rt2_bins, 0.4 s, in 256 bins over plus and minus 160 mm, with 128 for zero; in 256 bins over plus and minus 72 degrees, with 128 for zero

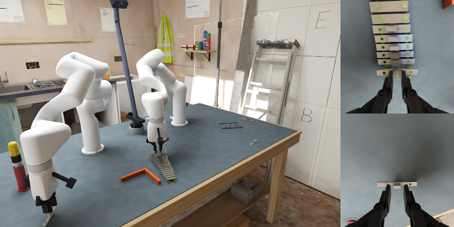R 485 -642 56, 0 1 -100, 81 -59 0, 27. L 377 -88 57, 0 0 -100, -43 -90 0, 17. Camera 1304 -710 613, -75 58 -31, 61 79 -2

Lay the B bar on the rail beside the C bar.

0 128 128 128 128 128 128 178 128 128 127 128 128 128 230
